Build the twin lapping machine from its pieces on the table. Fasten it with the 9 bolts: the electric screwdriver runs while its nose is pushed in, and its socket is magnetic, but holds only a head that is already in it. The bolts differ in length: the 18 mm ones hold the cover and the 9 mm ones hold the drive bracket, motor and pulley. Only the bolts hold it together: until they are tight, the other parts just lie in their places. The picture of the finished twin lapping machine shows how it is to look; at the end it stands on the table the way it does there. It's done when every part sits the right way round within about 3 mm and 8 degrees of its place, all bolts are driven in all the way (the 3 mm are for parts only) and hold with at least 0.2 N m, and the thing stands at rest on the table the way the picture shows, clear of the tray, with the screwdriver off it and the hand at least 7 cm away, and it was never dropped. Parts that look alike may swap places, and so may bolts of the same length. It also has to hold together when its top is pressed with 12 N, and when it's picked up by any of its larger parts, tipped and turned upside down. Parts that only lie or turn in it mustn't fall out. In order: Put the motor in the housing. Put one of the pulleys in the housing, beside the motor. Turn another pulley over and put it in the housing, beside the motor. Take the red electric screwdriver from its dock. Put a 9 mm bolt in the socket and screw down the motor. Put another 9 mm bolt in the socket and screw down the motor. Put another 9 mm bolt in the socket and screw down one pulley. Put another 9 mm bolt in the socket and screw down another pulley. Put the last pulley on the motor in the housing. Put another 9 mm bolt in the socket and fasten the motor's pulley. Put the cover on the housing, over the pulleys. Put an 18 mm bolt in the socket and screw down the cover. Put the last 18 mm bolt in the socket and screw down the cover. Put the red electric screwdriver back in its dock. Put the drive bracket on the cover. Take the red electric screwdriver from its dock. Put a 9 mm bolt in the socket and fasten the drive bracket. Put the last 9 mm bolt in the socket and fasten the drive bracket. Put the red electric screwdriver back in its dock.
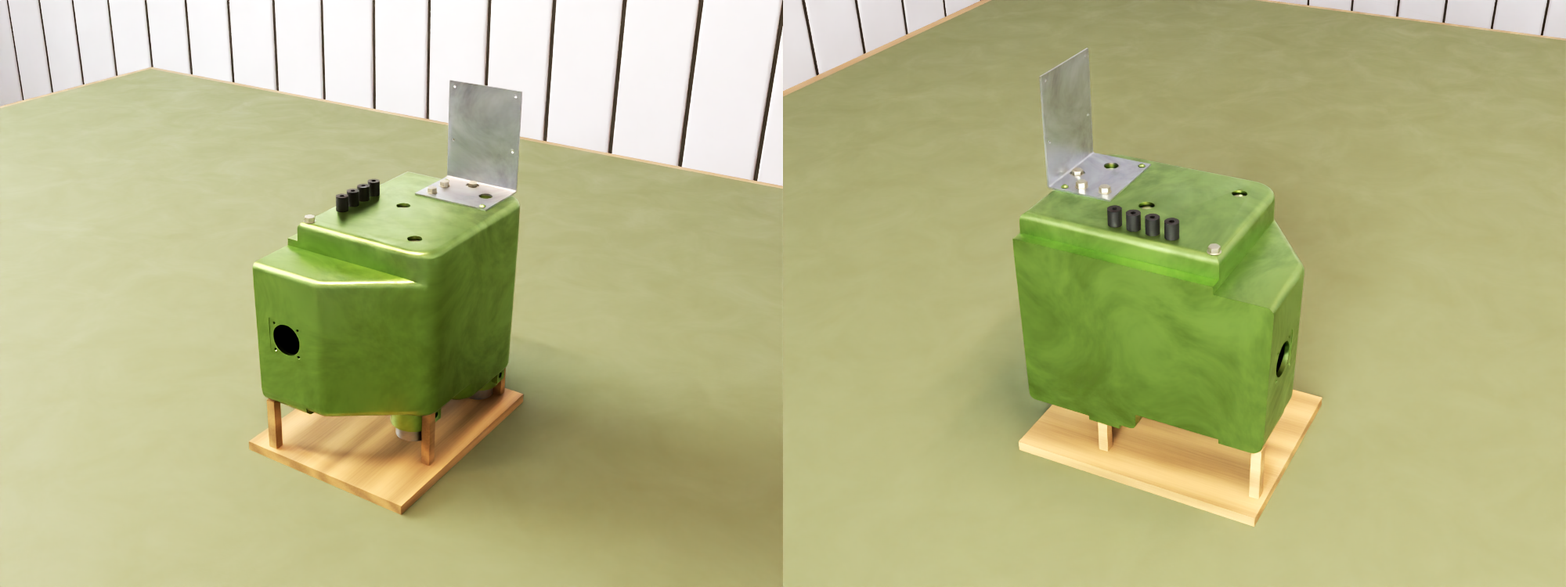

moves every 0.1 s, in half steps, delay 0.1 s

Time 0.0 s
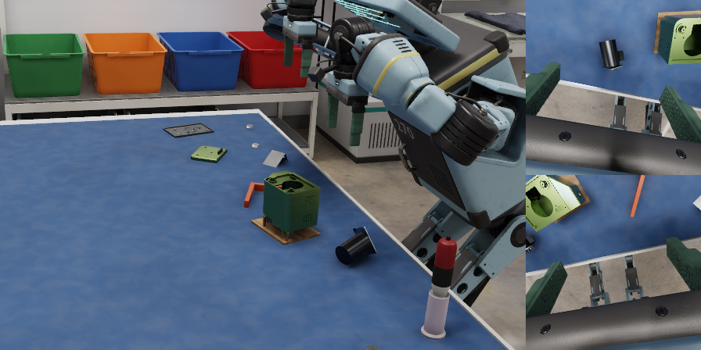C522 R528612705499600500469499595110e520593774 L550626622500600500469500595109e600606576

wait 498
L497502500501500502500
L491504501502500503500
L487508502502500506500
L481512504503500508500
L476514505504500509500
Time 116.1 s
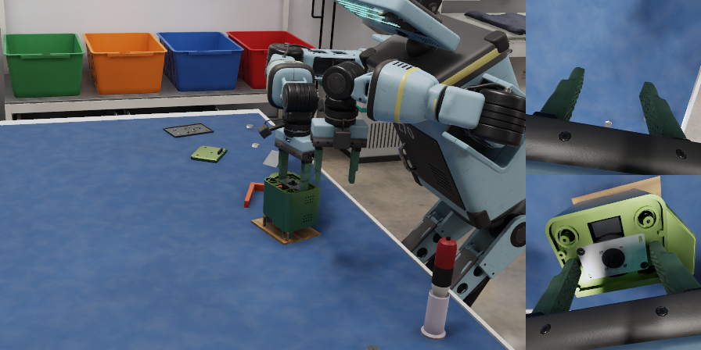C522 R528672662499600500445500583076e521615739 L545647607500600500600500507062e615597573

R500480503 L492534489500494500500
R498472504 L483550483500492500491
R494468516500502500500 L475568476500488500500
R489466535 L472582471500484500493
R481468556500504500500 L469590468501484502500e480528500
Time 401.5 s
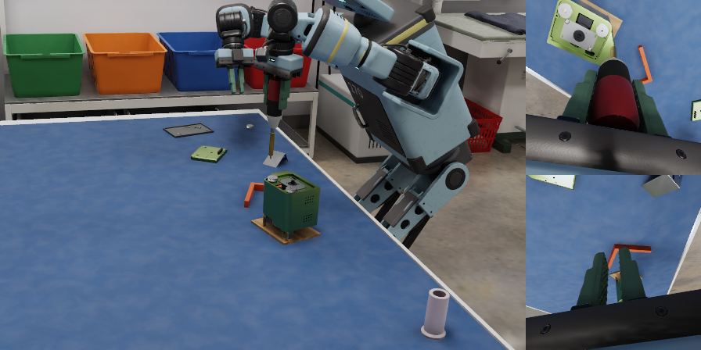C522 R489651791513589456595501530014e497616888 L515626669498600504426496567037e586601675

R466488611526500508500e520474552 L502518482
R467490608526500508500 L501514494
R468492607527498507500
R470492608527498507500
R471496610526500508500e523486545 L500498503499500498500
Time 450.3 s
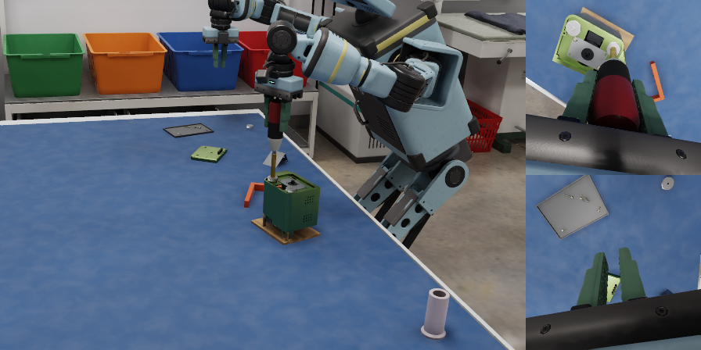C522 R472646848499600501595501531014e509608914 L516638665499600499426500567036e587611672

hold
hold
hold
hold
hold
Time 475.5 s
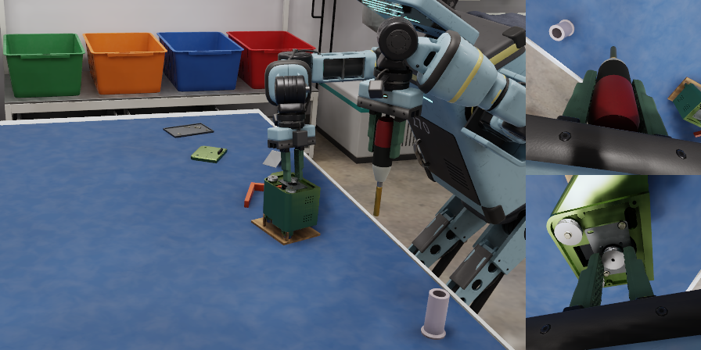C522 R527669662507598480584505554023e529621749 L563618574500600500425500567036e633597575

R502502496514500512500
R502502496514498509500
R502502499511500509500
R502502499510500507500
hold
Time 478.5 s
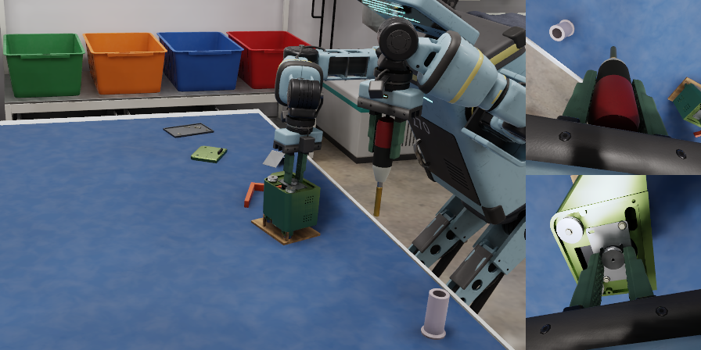C522 R527670662495600495583507555023e532617742 L563618574499600500425500567036e633597575

hold
hold
hold
hold
hold
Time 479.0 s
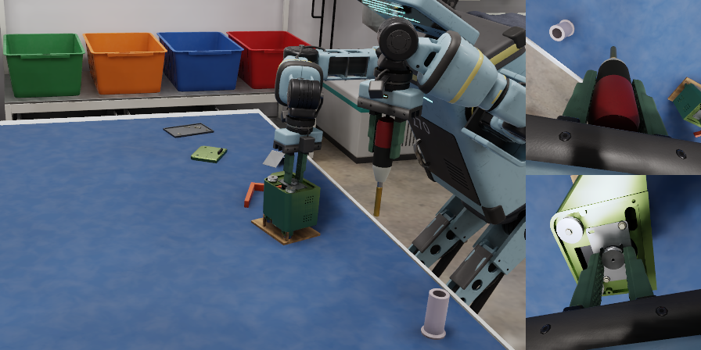C522 R527670662495600495583507555023e532617742 L563618574499600500425500567036e633597575

hold
hold
hold
hold
hold
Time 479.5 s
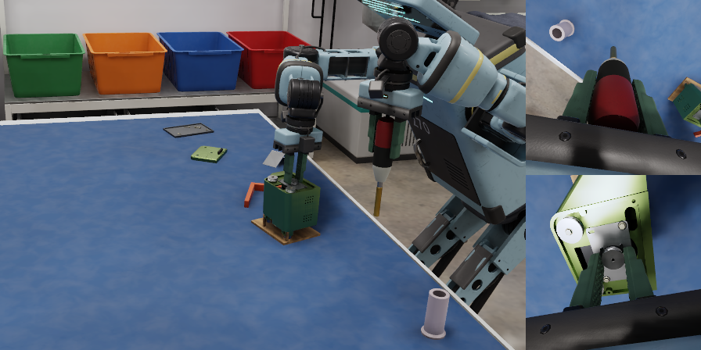C522 R527670662495600495583507555023e532617742 L563618574499600500425500567036e633597575

hold
R500500500500500500515
R500500500500500500507
hold
hold
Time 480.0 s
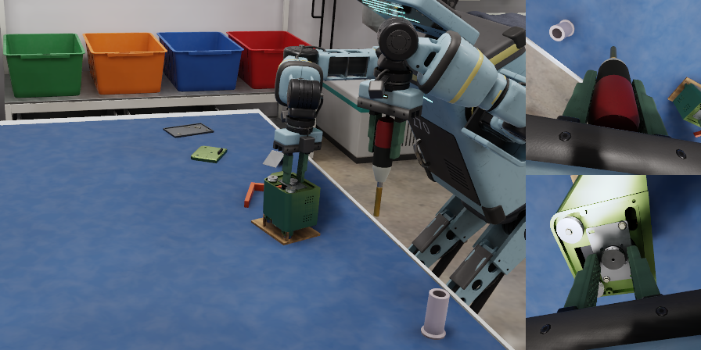C522 R527670662495600495583507555030e532617742 L563618574499600500425500567036e633597575

hold
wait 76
R500498500 L500498503
R500494500 L497498507502496499500
R501486502 L494498512503492500500
R499478506 L489500523507486503500
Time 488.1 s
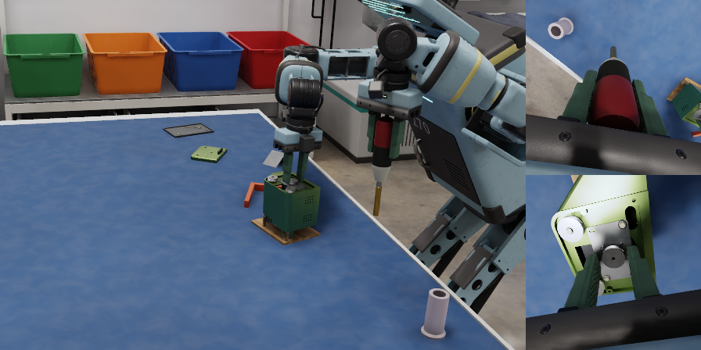C522 R527669662495600495583507555030e532616742 L563618575500600501424500565036e632597575

R496472515500504500500 L485502533510480503500
R487472534500510500500 L480502541512476503500
R478478555499514498500 L478502548514472502500
R471488575500518497500 L476504552516470501500
R467496591500522497500 L476504552516470501500
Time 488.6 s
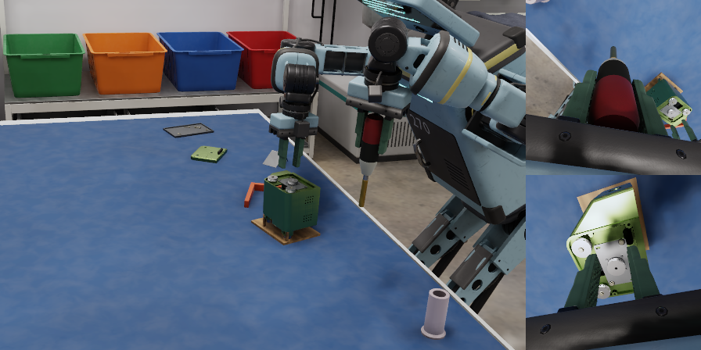C522 R524663671495600495588507548030e530613749 L558620585496599511412492546036e630598575

R466500596500524497500 L476504549517470500500
R464502597502524496500 L477506551517470500500e492498503
R463500596503524498500 L477506551517470500500
R463498596502524499500 L479504550518470497500
R462498594500524497500e506496584 L479502550518472497500
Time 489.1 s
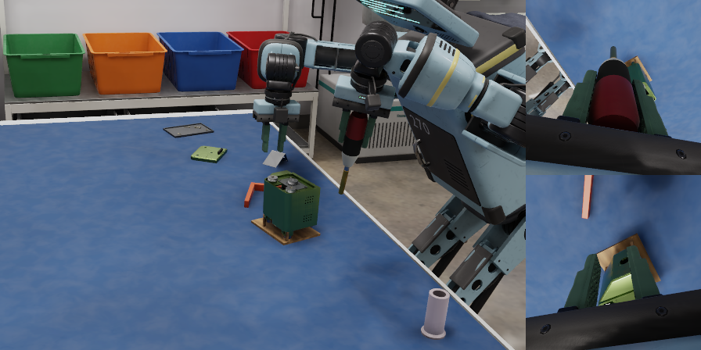C522 R514663698496600497596505527030e526614773 L552622600492596525402487517036e627598576

R462500594502524496500 L479502552518472497500
R465500595502524499500 L477504551519470496500
R467506595502524499500 L476508549520472493500
R464510590502526499500 L475500548518472494500
R465522585503526498495 L477500546517474493500
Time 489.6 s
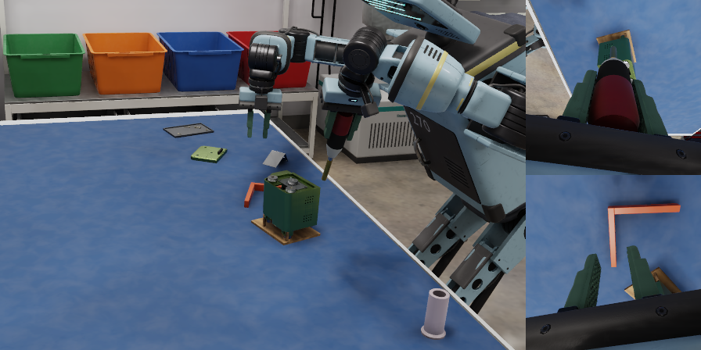C522 R504663724497600498600503503030e529614796 L545623614487591539401492487036e624598577

R470540578503524498500 L481500538515478494500
R475556572502524499500 L484500529514482495500
R476570566502524499500 L491500521509488496500
R477574561502522499500 L495498514504494499500
R480568551500520500500e513520528 L498496504503498500500
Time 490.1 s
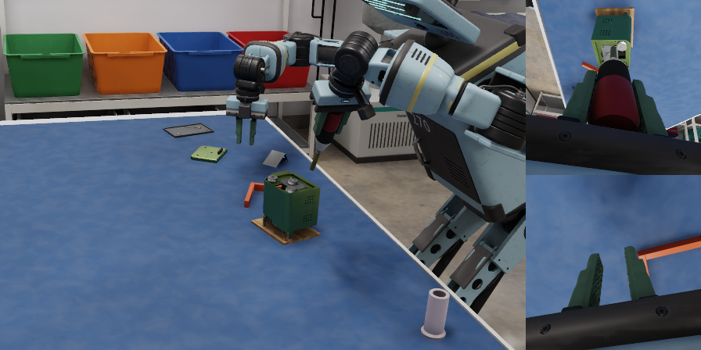C522 R497676743499600500598501482025e535621810 L541624622485587547405499470036e620599578

R482556540500518500500 Le501500502
R488534528500512500500
R494516516500506500500
R499510508
L500500500
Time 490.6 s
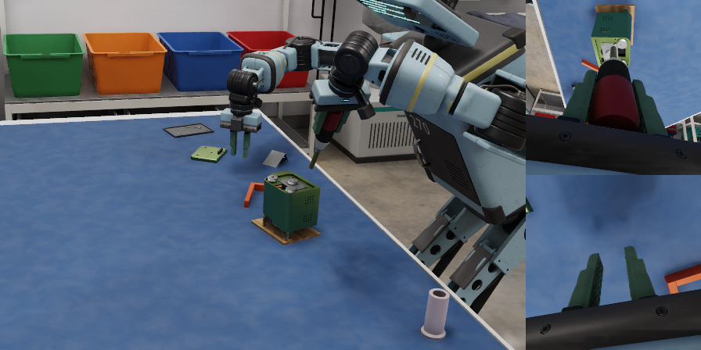C522 R493689753500600501595500468025e537625815 L541624623484587548405500469036e620599578

hold
hold
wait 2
B500497500
B500494500
B500490500
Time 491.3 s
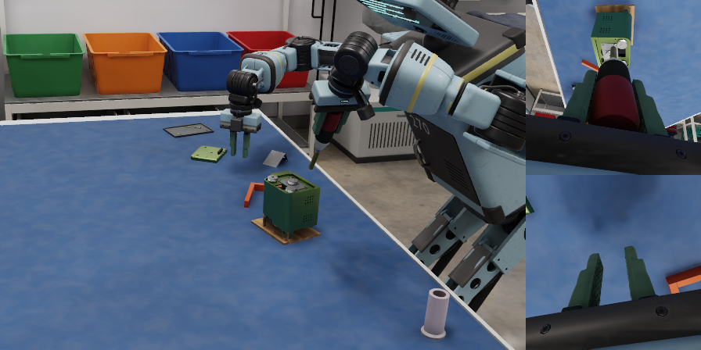C522 R493689754500600501595500469025e537625816 L541624623484587548405500469036e620599578

B500487500
B500484500
B500482500
B500479500
B499476500
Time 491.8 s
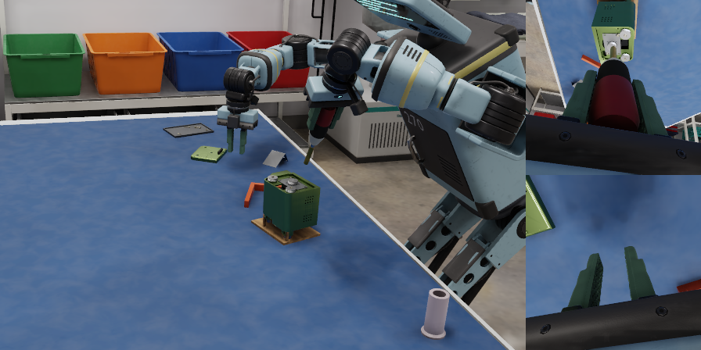C522 R490689762500600501595500469025e535625823 L538624631484587548405500469036e618599585

B499474500
B500472500
B500469500
B500467500
B500466500
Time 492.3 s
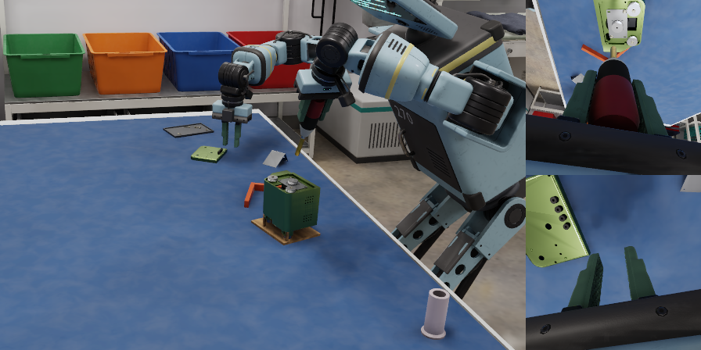C522 R485689777500600501595500469025e531625837 L533624646484587548405500469036e613599600

B499465500
B499464500
B500463500
B500462500
B499461500
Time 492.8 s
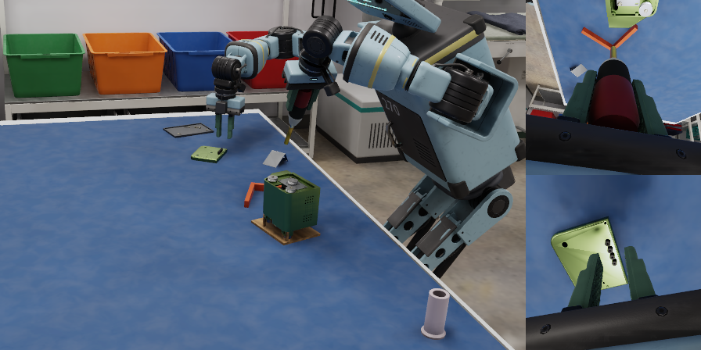C522 R479689796500600501595500469025e524625856 L527624666484587548405500469036e607599619

B499461500
B500462500
B500463500
B500463500
B499464499
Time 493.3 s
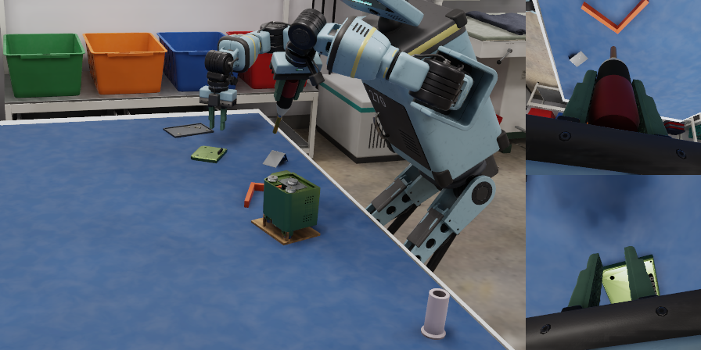C522 R473689816500600501595500469025e518625877 L520624686484587547405500469036e601599639

B499465499
B500466500
B500468501
B500470500
B500473500
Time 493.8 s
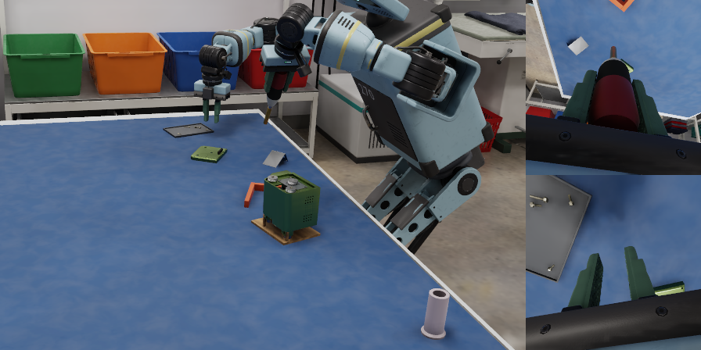C522 R467689834500600501595500469025e512625895 L515624704485587547405500469036e595599657

B499475500
B499477500
B500480500
B500483500
B500486500
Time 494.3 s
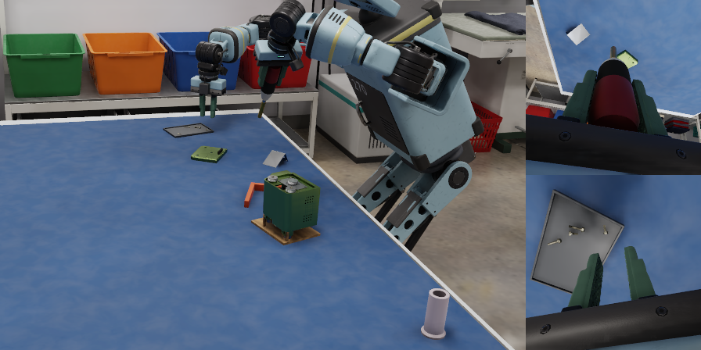C522 R463689847500600501595500469025e508625908 L511624717484587547405500469036e591599670

B500488500
B500491500
B500495500
hold
hold
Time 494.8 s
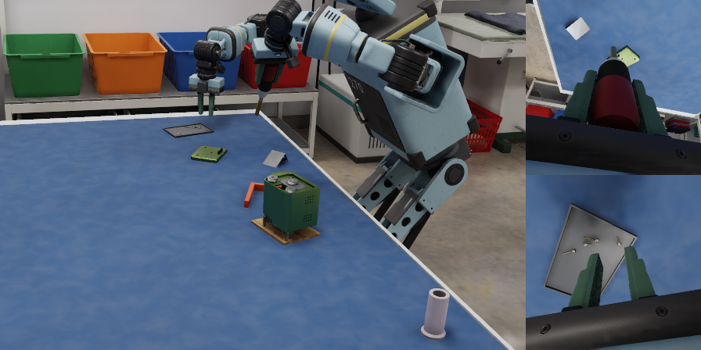C522 R462689852500600501595500469025e506625913 L509624721485587547405500469036e589599676

hold
hold
hold
hold
hold
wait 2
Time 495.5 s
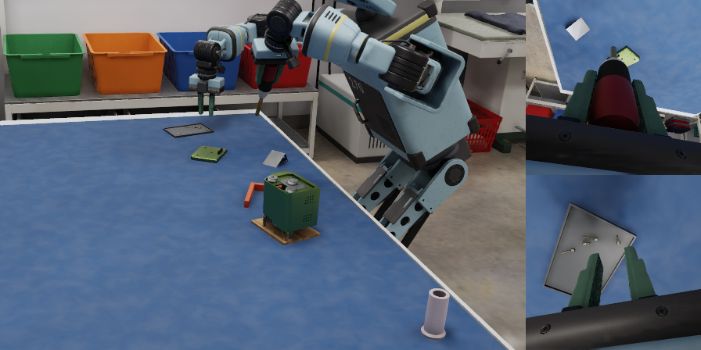C522 R462689851500600501595500469025e506625913 L509624721485587548405500469036e589599676

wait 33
R503504498 L503500500
R505510496 L506504501
R506520495 L506508501
R505524494 L504510502
R504522495 L502510503
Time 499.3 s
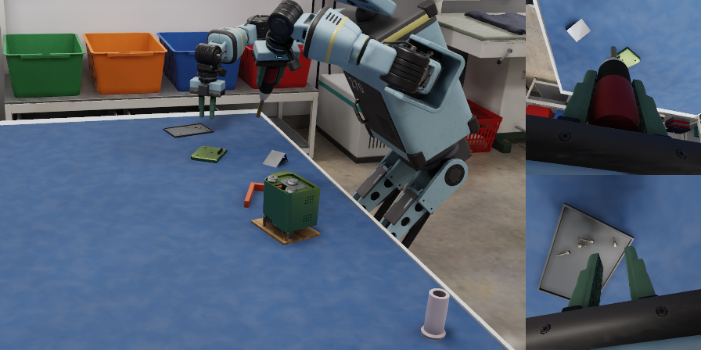C522 R463692850500600501595500469025e506626913 L510625721484587547405500469036e590600675

R500518500 L502508503
R501510502
R501502502
hold
hold
hold
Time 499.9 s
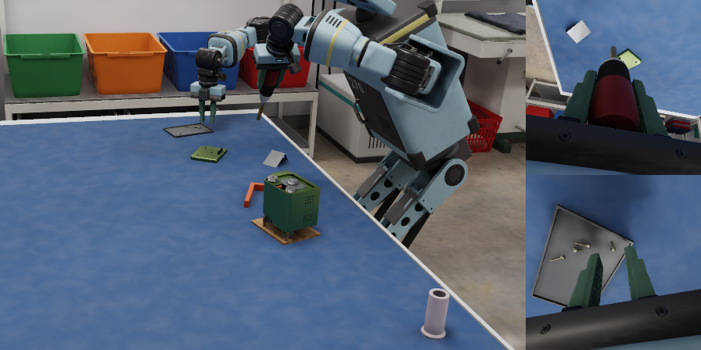C522 R463695850500600501595500469025e506627913 L511627722485587547405500469036e590601675

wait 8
R500502500500500500494
R502504499
R504510499500500500485
R506514501
R506518501500500500493
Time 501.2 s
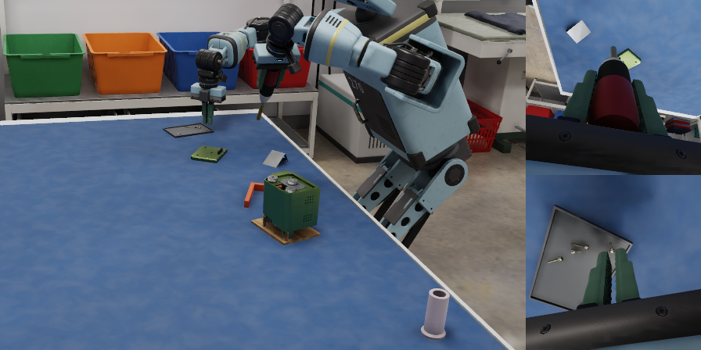C522 R464697850500600501595500469006e506628913 L511627722485587547405500469036e590601675

R502516499
R500512497
hold
hold
R501500502
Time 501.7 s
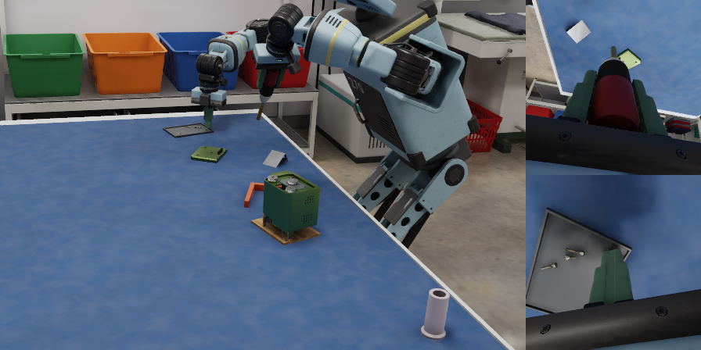C522 R464700850500600501595500469000e506629912 L511627722485587547405500469036e590601675

hold
R500500500
R500502500
R500504500
R498506501
R498508501
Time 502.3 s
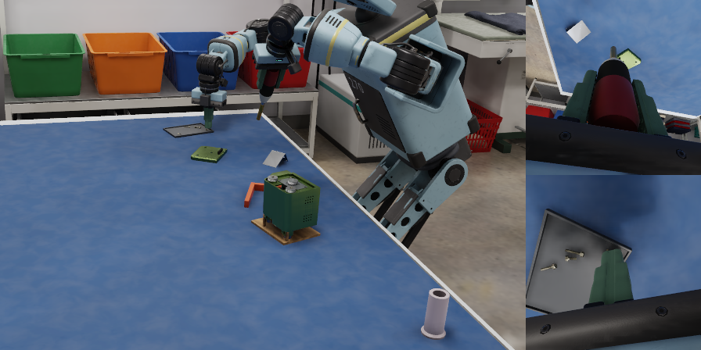C522 R464700850500600501595500469000e506630912 L511627722485587547405500469036e590601675

R500508500
R502506499
R500500500
hold
hold
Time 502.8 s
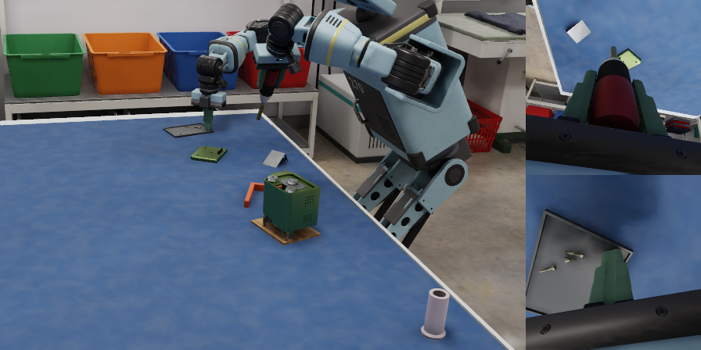C522 R464701850500600501595500469000e506630912 L511627722484587547405500469036e590601675

hold
hold
hold
hold
hold
R502502499
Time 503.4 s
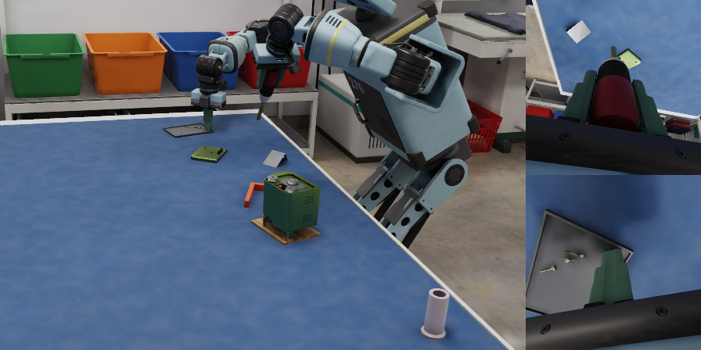C522 R464701850500600501595500469000e506630912 L511627722484587547405500469036e590601675

R498502497
R491504494
R486504491
R486504491
R484504492
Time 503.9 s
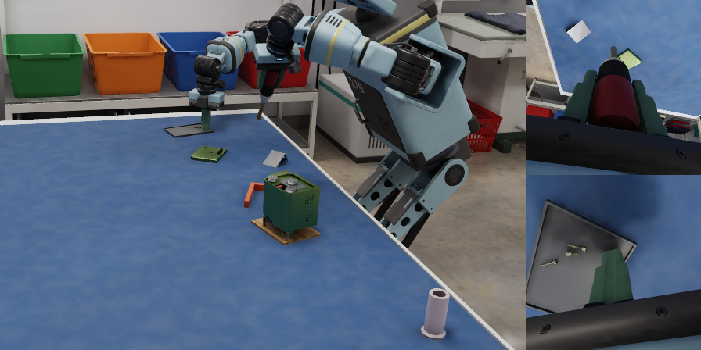C522 R462701848500600501595500469000e505630910 L511627722484587547405500469036e590601675

R483504493
R485502493
R493498497
R500494503500500500514
R506488508500500500507
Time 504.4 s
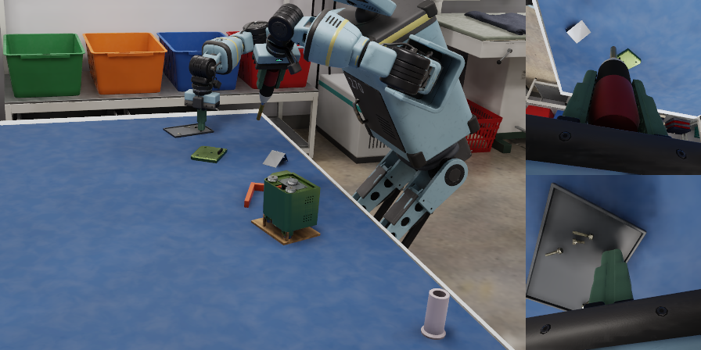C522 R459701847500600501595500469000e504631907 L511627722485587548405500469036e590601675

R509486513500500500510
R508490514
R506494508
R502498503
hold
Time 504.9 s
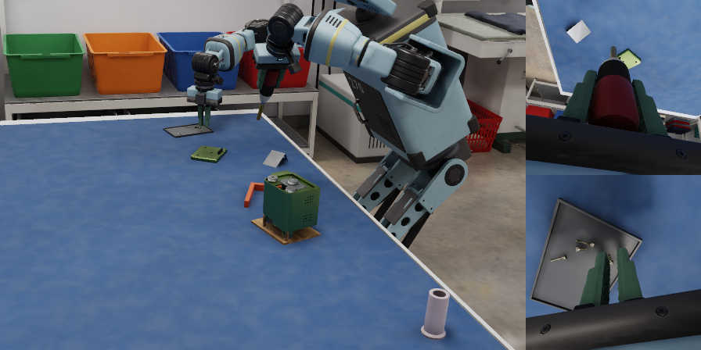C522 R461699849500600501595500469010e505630910 L511627722484587547405500469036e590601675

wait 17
R496504498
R494508495
R492510496
R492512496
R495512496
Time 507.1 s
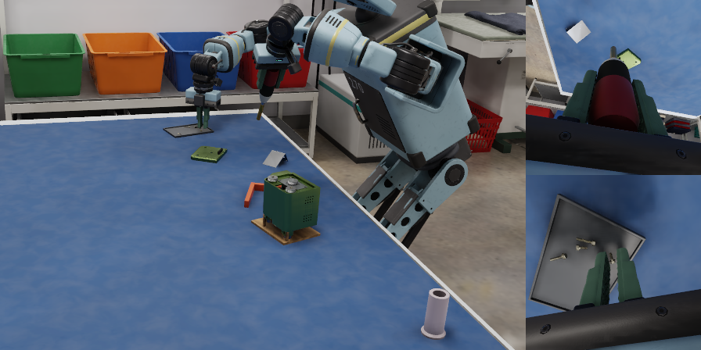C522 R459700849500600501595500469010e505630909 L511627722485587547405500469036e590601675

R499510498
R500508500
R500506500
hold
hold
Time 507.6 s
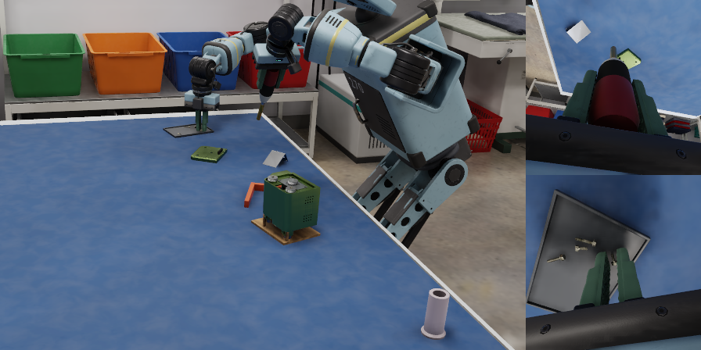C522 R459703848500600501595500469010e504631908 L511627722485587547405500469036e590601675

R500500500500500500497
hold
hold
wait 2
R497500500
R495500496
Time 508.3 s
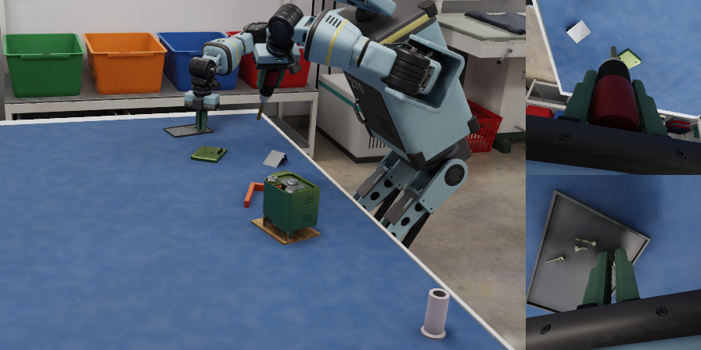C522 R459703848500600501595500469006e504631908 L511627722485587547405500469036e590601675

R494500495
R495500496500500500506
hold
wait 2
R501498502
R502492506500498500500
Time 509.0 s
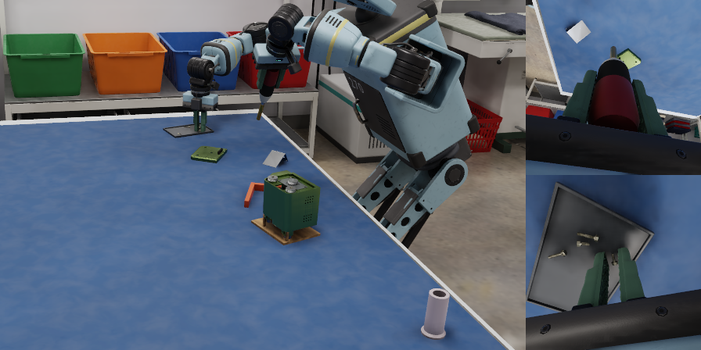C522 R457703847500600501595500469012e503632906 L511627722485587547405500469036e590601675

R503488510500496500500
R503490510501494502500
R502492506
R502496503500498500500
hold
